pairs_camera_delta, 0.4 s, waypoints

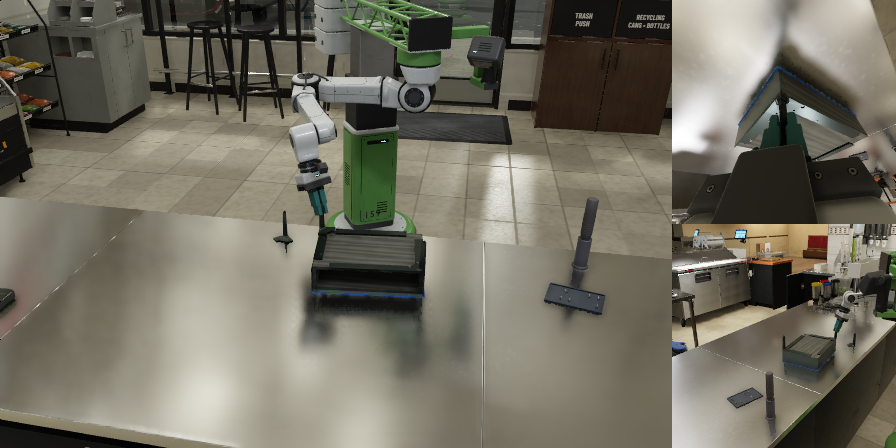R -46 -41 1892, 23 95 19, 76 -30 57, 11. Base. Camera 965, -1 -89 -45

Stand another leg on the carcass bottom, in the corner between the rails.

position x=+2 y=+2 z=-2 rotation rx=-0.1 ry=-0.1 rz=+0.0 grip=-11 | base forward=+0 left=+0 turn_left=+0.0
